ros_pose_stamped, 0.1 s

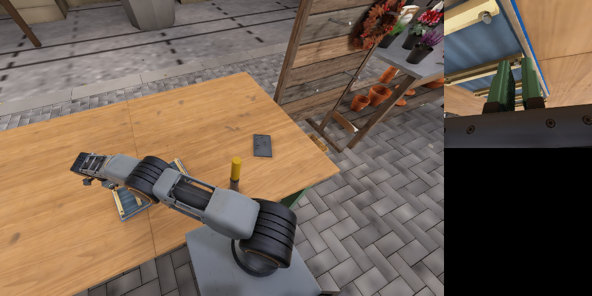R 511 384 53, 3 -33 -94, 100 3 2, 12. Base. Camera 9 138 773, 56 -23 -79, -38 -92 0
pose: {position: {x: 0.5110, y: 0.3841, z: 0.0533}, orientation: {x: 0.689, y: 0.706, z: -0.108, w: 0.128}}
gripper: {position: 0.0120}
base: {forward: 0.0000, left: 0.0000, turn_left: 0.000}

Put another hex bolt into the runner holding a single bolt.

pose: {position: {x: 0.5100, y: 0.3522, z: 0.0603}, orientation: {x: 0.696, y: 0.706, z: -0.084, w: 0.106}}
gripper: {position: 0.0220}
